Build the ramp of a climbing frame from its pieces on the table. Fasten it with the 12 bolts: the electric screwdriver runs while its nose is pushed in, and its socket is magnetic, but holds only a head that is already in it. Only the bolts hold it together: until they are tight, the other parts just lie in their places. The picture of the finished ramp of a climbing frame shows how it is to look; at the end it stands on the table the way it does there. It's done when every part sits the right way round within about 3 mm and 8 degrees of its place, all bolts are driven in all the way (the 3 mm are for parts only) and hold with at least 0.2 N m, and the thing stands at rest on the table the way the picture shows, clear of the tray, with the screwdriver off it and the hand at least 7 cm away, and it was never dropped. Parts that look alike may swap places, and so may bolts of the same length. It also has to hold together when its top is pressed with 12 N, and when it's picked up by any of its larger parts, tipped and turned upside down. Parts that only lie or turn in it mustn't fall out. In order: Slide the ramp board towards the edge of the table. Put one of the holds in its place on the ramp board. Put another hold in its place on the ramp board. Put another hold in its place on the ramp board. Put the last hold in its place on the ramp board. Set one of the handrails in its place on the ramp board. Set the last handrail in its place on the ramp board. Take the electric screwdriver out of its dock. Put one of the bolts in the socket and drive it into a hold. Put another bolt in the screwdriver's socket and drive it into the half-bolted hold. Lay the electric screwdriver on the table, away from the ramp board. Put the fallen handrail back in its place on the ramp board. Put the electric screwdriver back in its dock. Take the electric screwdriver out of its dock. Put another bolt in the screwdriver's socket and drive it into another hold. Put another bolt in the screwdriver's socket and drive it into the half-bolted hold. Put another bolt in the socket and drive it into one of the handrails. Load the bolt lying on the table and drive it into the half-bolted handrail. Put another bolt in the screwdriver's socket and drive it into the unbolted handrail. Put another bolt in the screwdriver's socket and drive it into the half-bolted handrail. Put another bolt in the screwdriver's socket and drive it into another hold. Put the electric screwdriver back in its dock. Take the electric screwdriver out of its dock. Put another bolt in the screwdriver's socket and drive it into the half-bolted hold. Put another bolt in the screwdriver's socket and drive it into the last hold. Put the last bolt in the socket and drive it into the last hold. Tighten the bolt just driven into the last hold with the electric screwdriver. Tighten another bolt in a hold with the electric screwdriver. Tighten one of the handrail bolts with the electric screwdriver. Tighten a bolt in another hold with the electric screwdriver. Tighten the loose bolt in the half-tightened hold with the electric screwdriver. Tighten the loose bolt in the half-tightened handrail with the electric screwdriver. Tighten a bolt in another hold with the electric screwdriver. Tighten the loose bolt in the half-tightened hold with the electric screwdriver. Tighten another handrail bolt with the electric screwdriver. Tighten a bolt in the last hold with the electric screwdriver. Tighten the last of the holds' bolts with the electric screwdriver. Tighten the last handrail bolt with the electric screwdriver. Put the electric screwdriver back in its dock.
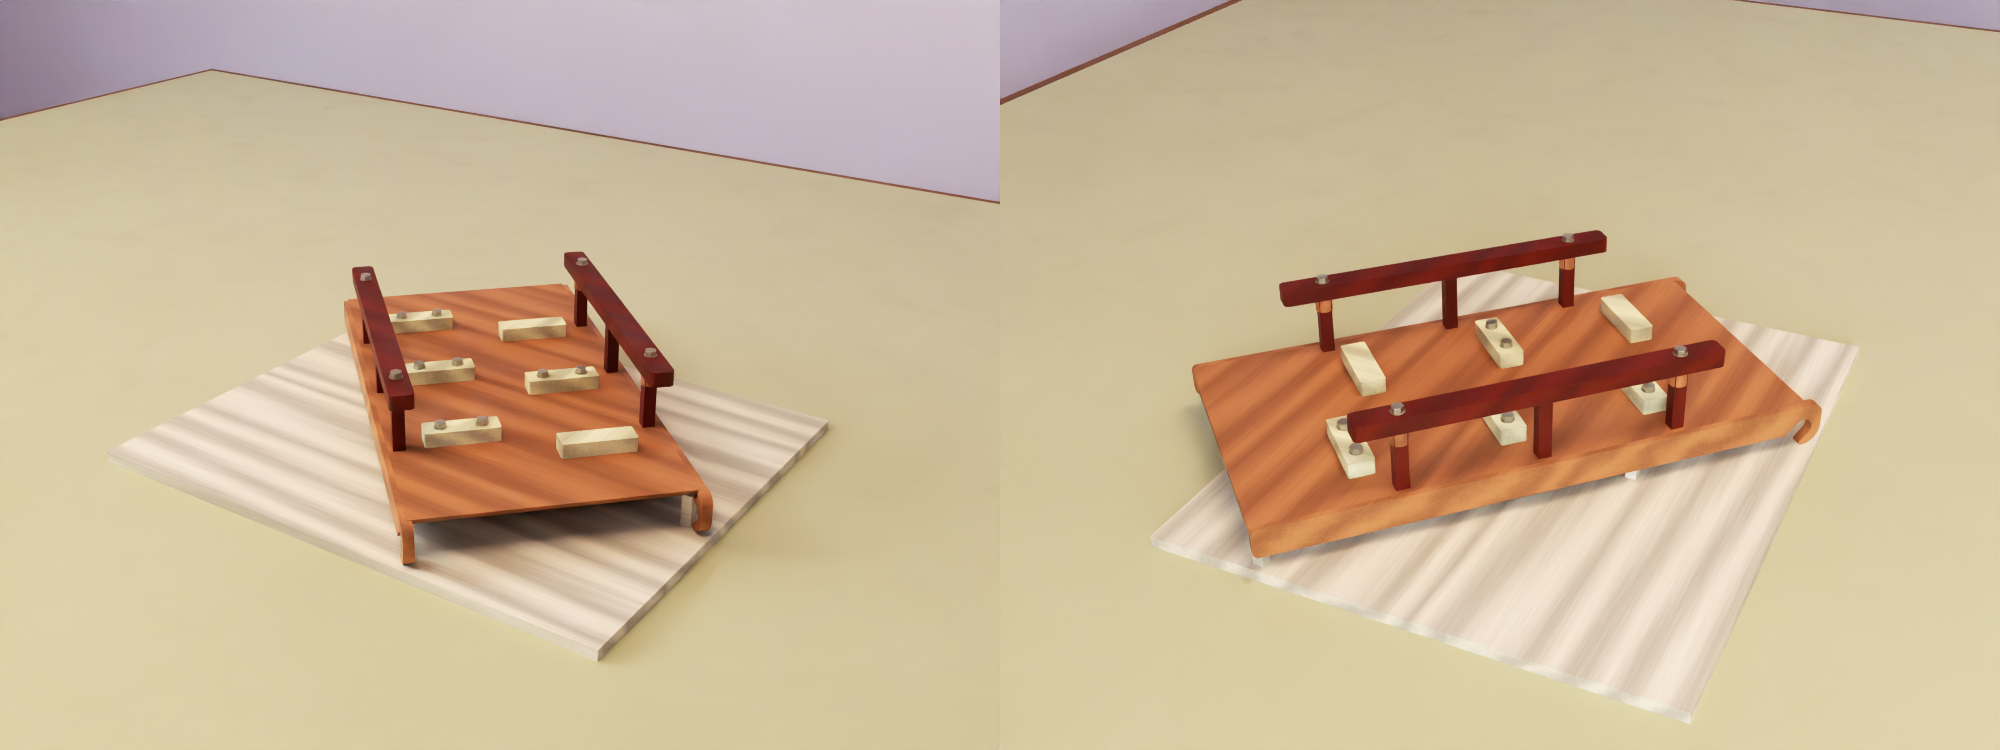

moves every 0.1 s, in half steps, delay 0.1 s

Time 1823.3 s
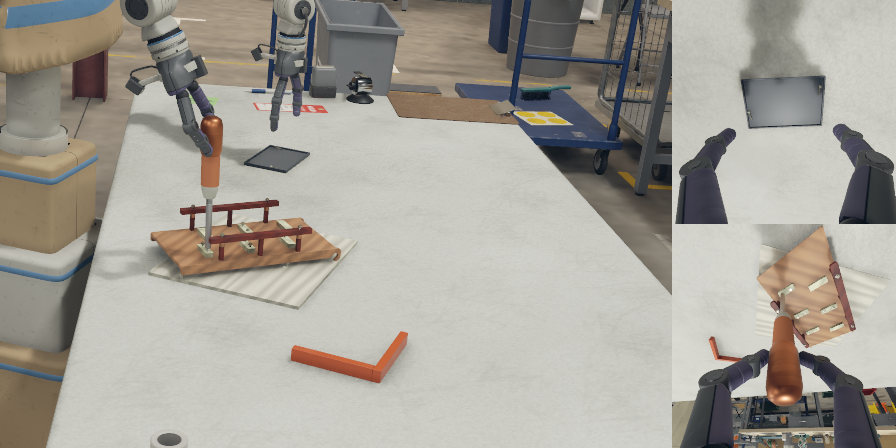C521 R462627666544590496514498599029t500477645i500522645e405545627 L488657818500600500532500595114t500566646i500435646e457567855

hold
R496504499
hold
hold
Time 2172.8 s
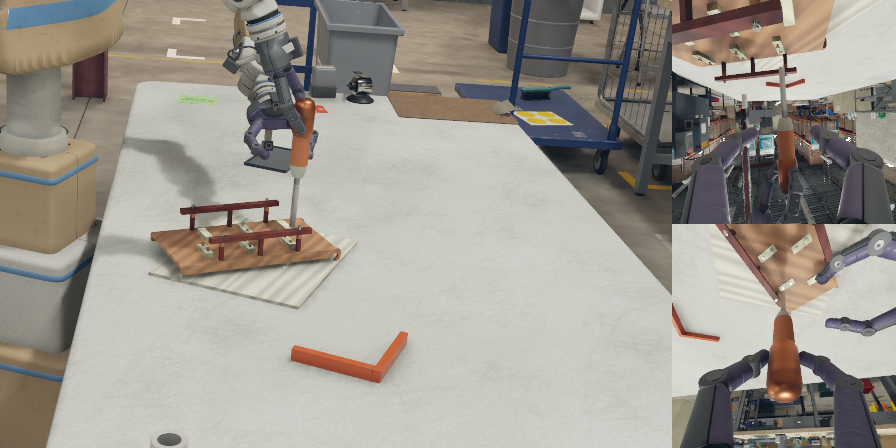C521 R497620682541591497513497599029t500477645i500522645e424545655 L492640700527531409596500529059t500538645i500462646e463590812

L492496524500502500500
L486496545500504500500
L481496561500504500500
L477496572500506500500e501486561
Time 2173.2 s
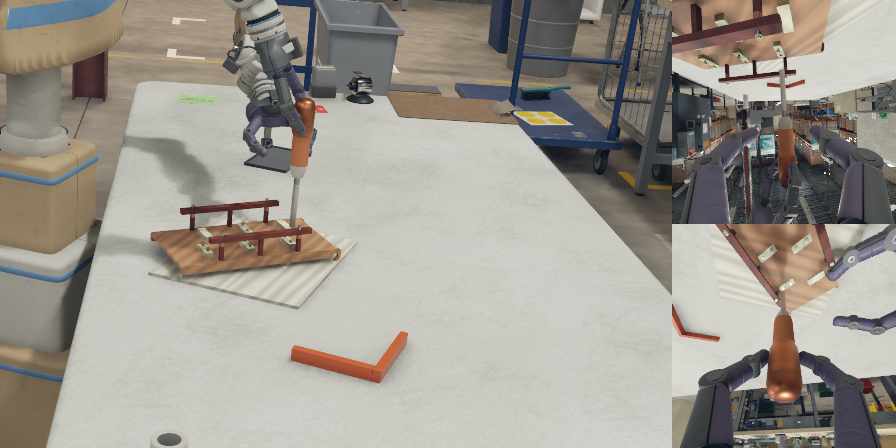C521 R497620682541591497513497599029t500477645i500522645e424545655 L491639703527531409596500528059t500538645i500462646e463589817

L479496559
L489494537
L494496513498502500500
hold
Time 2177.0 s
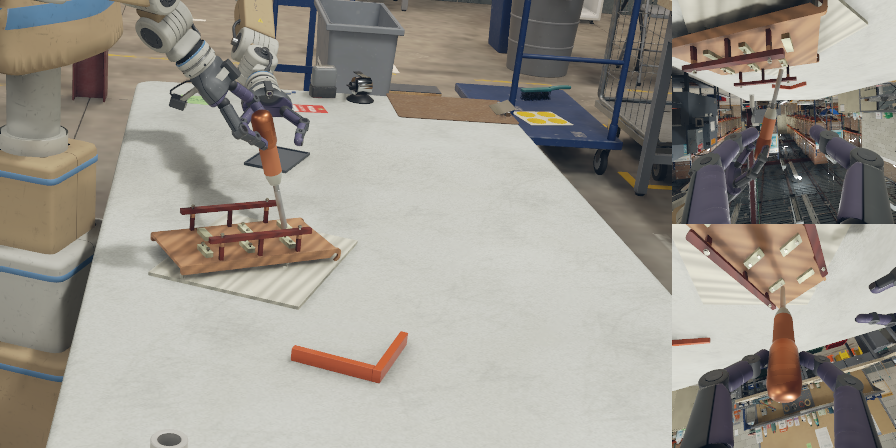C521 R482625678568572513510473596029t500477645i500522645e404558624 L487639716523531408597500525059t500538645i500462646e463587828

R496494503
hold
hold
hold
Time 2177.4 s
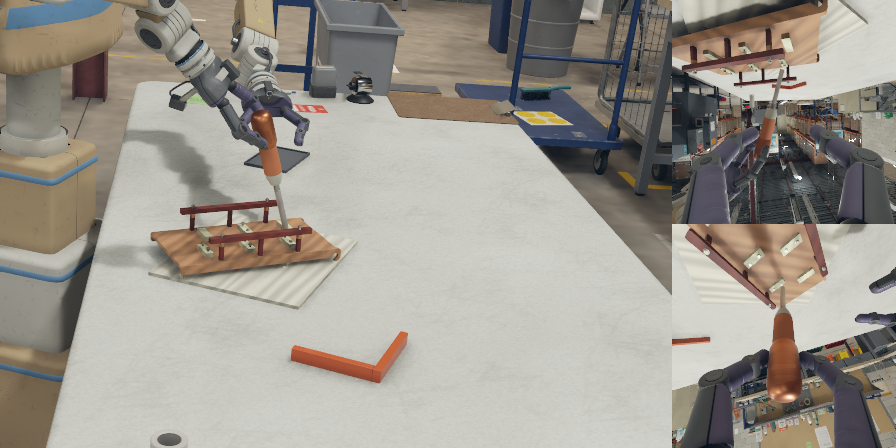C521 R482625678569572513510473596029t500477645i500522645e404558624 L487639716523531408597500525059t500538645i500462646e463587828

hold
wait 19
R498498502
R498502502
R498508500
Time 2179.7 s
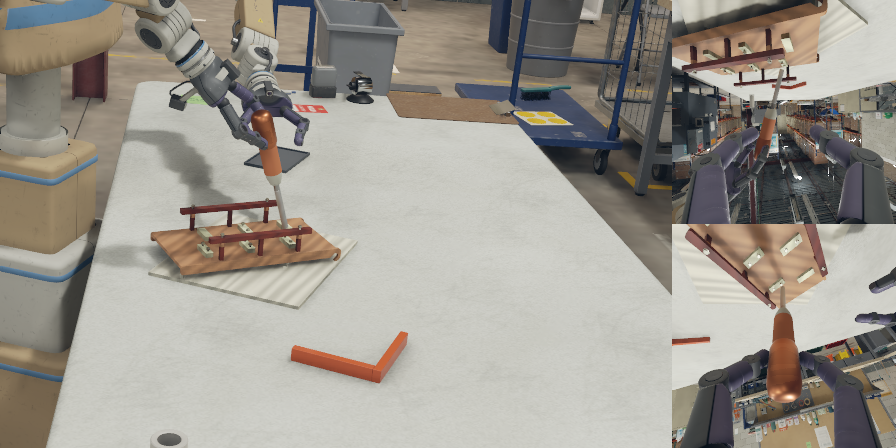C521 R482626678569572513510473596029t500477645i500522645e404558624 L487639716523531408597500525059t500538645i500462646e463587828

R498510500498500498500
R496508501
R496504503500500498500
R496500503
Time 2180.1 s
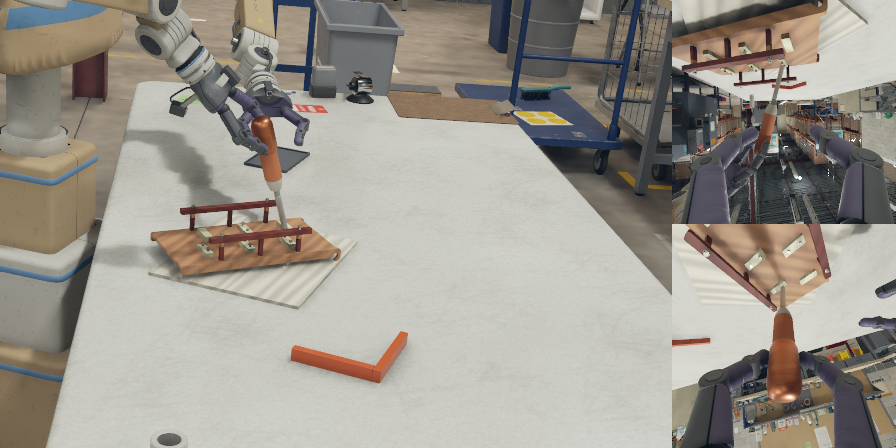C521 R482628678569571513510474596029t500477645i500522645e405560625 L487639716523531408597500525059t500538645i500462646e463587828

R498502502500500500500
R508498509495500507500
R519494517490500514500
R529488525486500521500
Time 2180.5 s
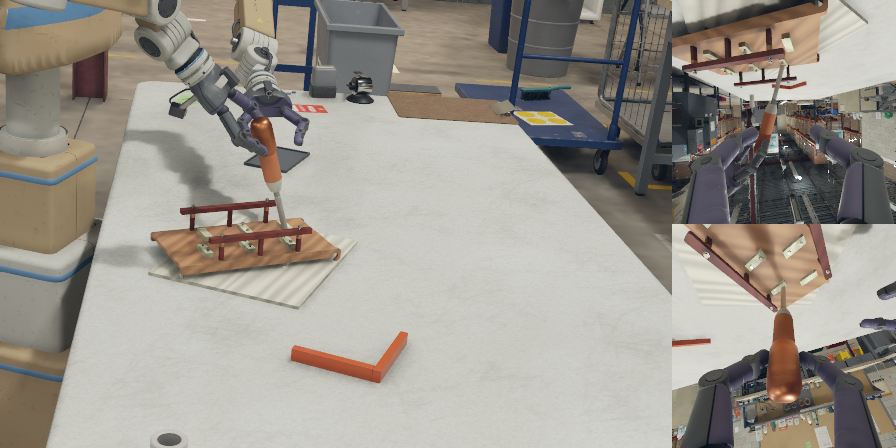C521 R482628678568572512510475596029t500477645i500522645e406560626 L487639716523531408597500525059t500538645i500462646e463587828

R534488528482500526500
R535488532481500528500
R535490532483500528500
R528492527484500525500
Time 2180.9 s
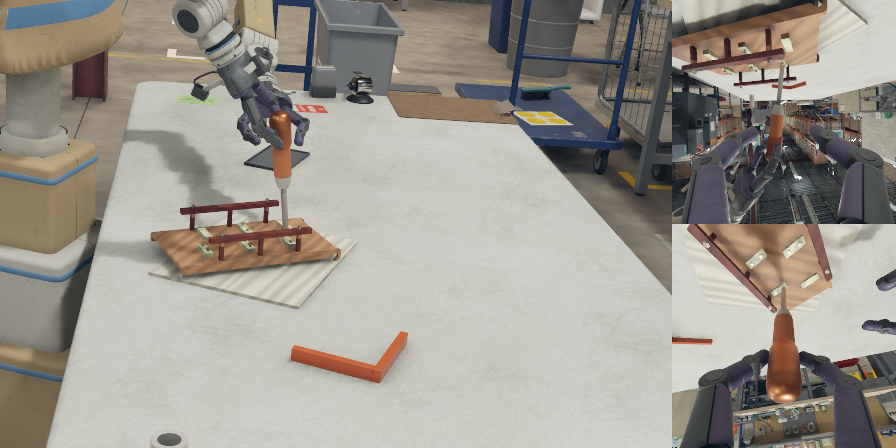C521 R489627683555583504513487598029t500477645i500522645e418552640 L487639717523531408597500525059t500538645i500462646e463587828

R520494521487500519500
R510500512494500509500
R503506504
R498508498
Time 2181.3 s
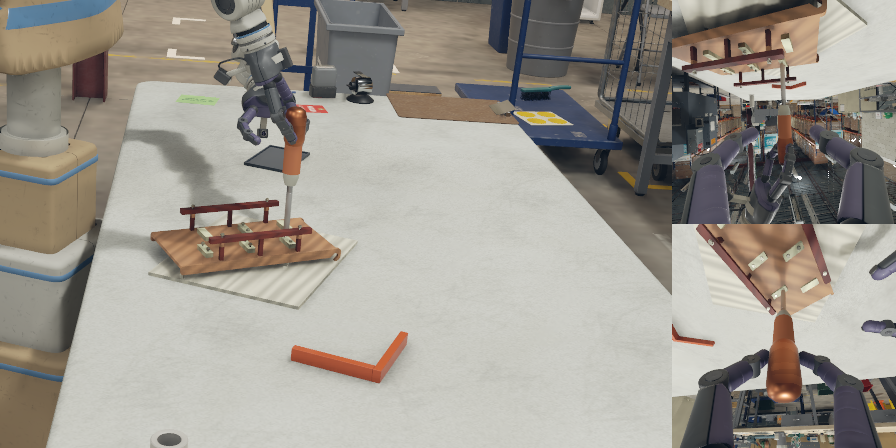C521 R494626687543590497513497599029t500477645i500522645e425549654 L487639717523531408597500525059t500538645i500462646e463587828

R496508499500500500500
hold
R498504500
R498504498
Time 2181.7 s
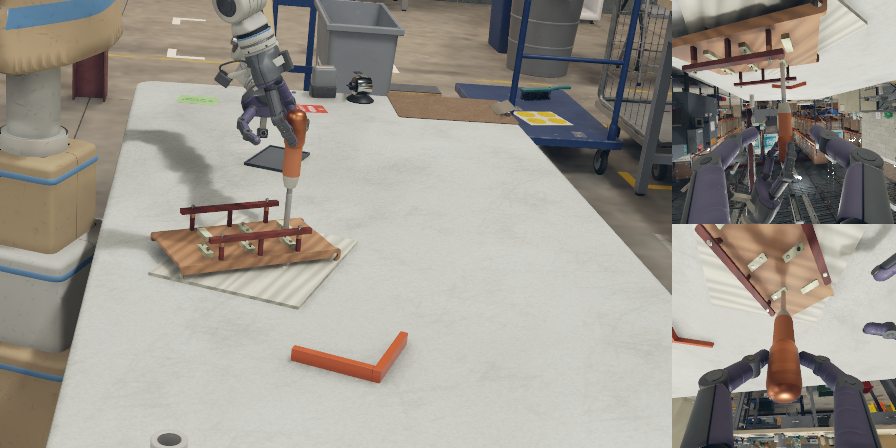C521 R494627687543590497513497599029t500477645i500522645e425550655 L487639717523531408597500525059t500538645i500462646e463587828

R498504498
R498500498
R498494500
hold
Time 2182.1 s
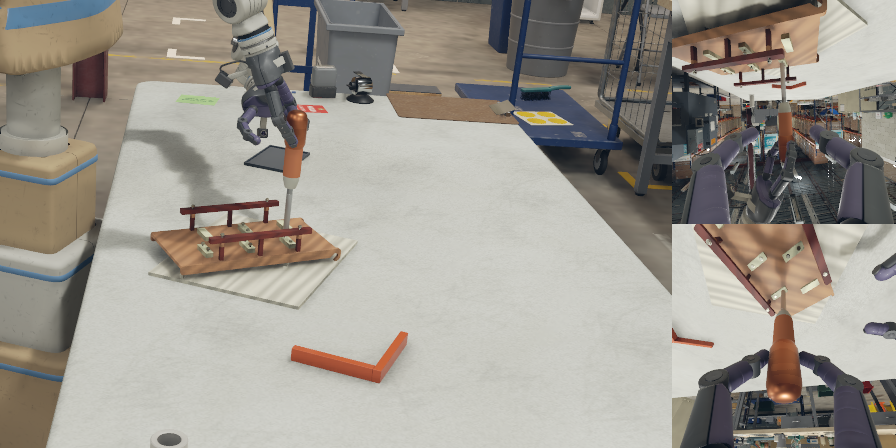C521 R494627687543590497513497599029t500477645i500522645e426550655 L487639717523531408597500525059t500538645i500462646e463587828

R496496499
hold
hold
R498498500
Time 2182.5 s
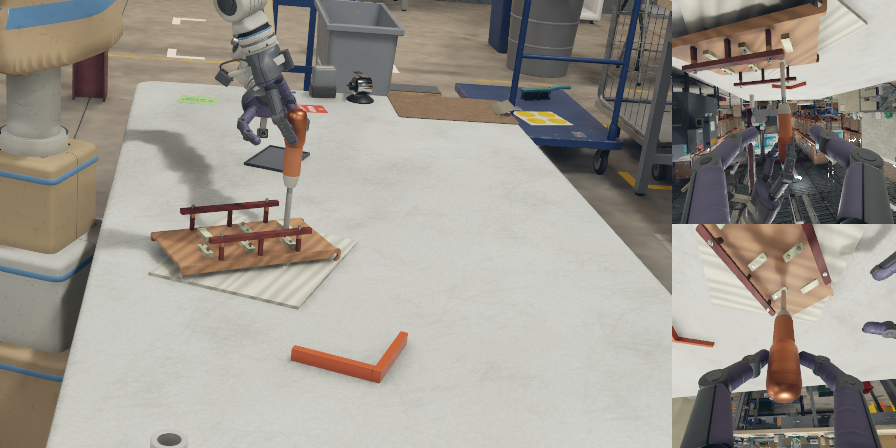C521 R494627687543590497513497599029t500477645i500522645e425550655 L487639717523531408597500525059t500538645i500462646e463587828

hold
hold
hold
hold
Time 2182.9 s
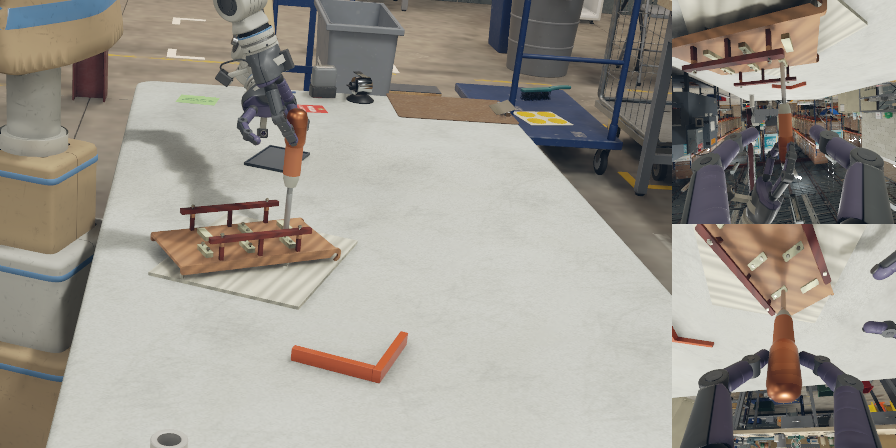C521 R494627687543590497513497599029t500477645i500522645e425550655 L487639717523531408597500525059t500538645i500462646e463587828

hold
hold
hold
hold
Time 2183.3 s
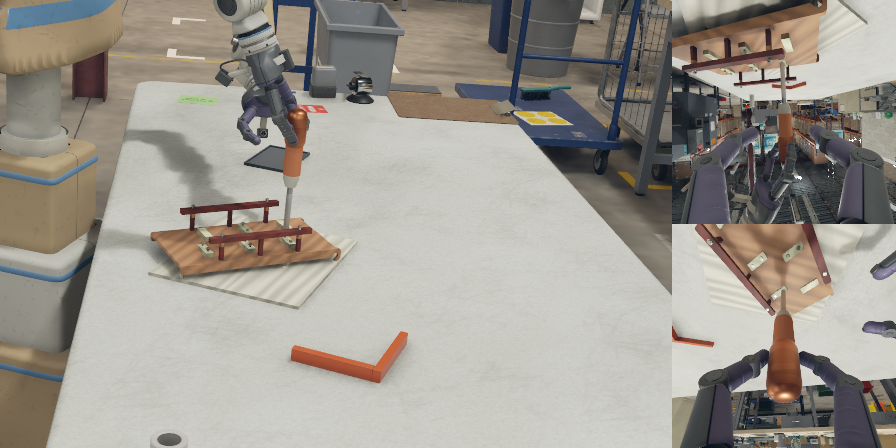C521 R494627687543590497513497599029t500477645i500522645e425550655 L487639717523531408597500525059t500538645i500462646e463587828

hold
hold
hold
hold
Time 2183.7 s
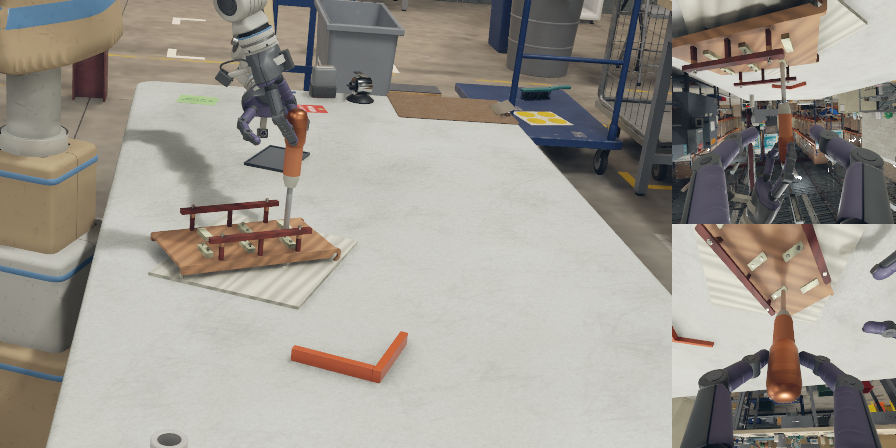C521 R494627687543590497513497599029t500477645i500522645e425550655 L487639717523531408597500525059t500538645i500462646e463587828

hold
hold
hold
hold
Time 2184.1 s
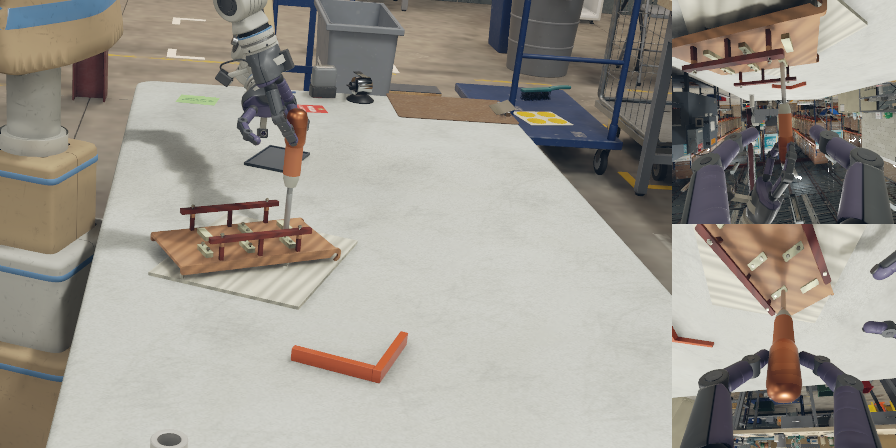C521 R494627687543590497513497599029t500477645i500522645e425550655 L487639717523531408597500525059t500538645i500462646e463587828

hold
hold
hold
hold
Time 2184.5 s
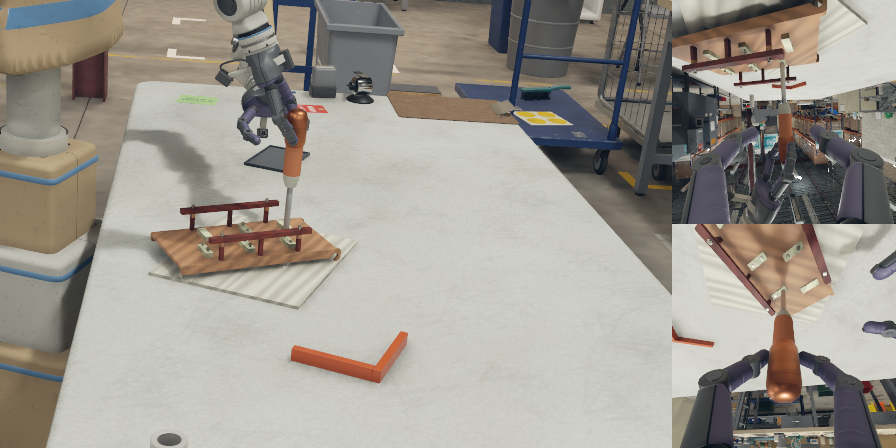C521 R494627687543590497513497599029t500477645i500522645e425550655 L487639717523531408597500525059t500538645i500462646e463587828

hold
hold
hold
hold
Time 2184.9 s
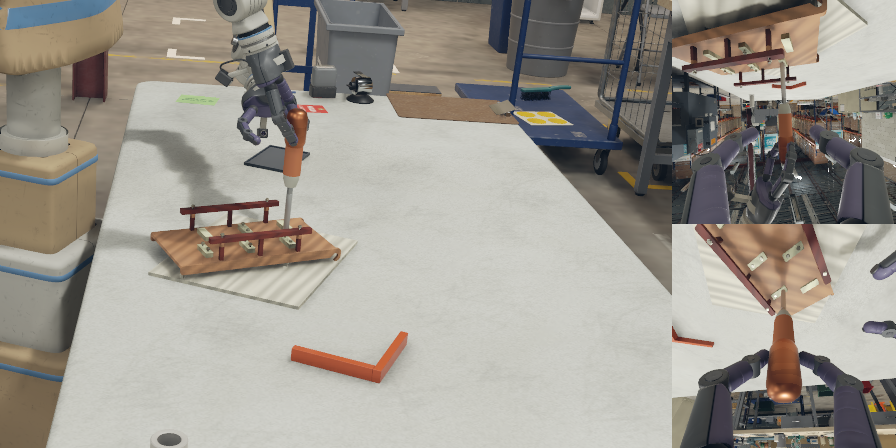C521 R494627687543590497513497599029t500477645i500522645e425550655 L487639717523531408597500525059t500538645i500462646e463587828

hold
hold
hold
hold
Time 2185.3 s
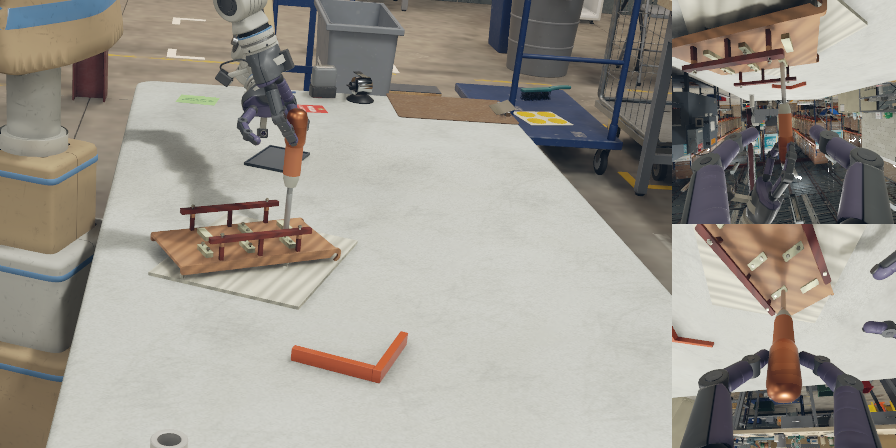C521 R494627687543590497513497599029t500477645i500522645e425550655 L487639717523531408597500525059t500538645i500462646e463587828

hold
hold
hold
hold
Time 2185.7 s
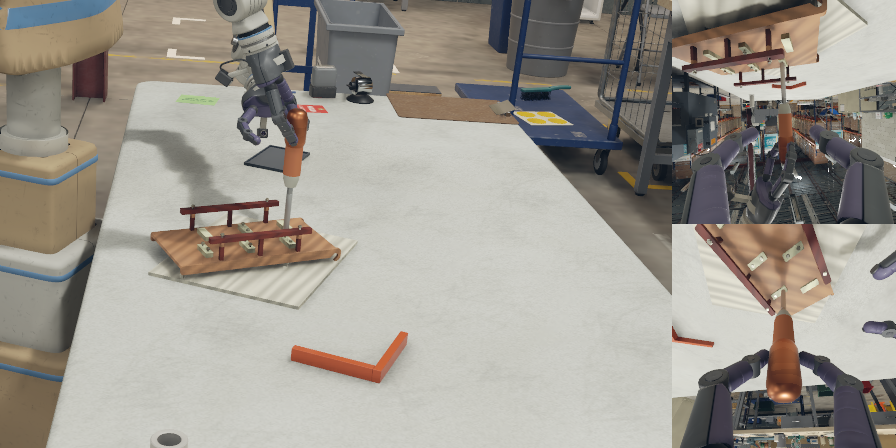C521 R494627687543590497513497599029t500477645i500522645e425550655 L487639717523531408597500525059t500538645i500462646e463587828

L500496498t500499500i500502500
L501496494t500493500i500511499
L505496481t500485498i500521496
L510498455t500499500i500500501
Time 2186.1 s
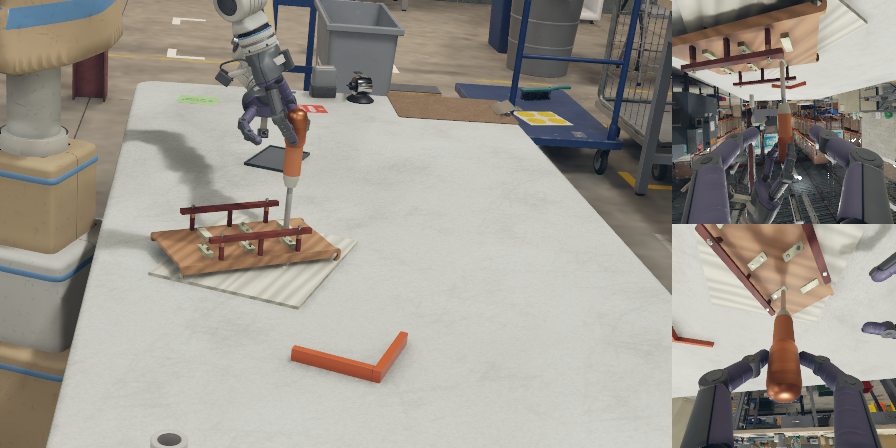C521 R494627687543590497513497599029t500477645i500522645e425550655 L488639716523531408597500525055t500536646i500465646e463587828

L516498432t500505501
L519498419
L519494417t500500501i500498500
L515494430
